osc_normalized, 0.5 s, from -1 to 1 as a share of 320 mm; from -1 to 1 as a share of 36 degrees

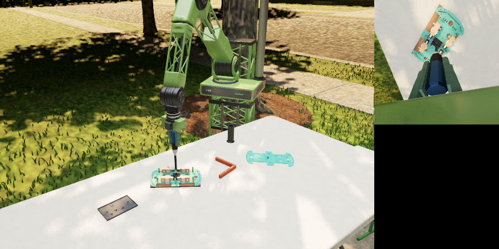R 825 28 958, 0 0 -100, 22 98 0, 28. Base. Camera 1951 667 1641, -81 -41 -41, -44 90 -2

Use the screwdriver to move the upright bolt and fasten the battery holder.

[0.074, -0.105, -0.009, 0.000, 0.000, 0.000, 0.71, 0.000, 0.000, 0.000]
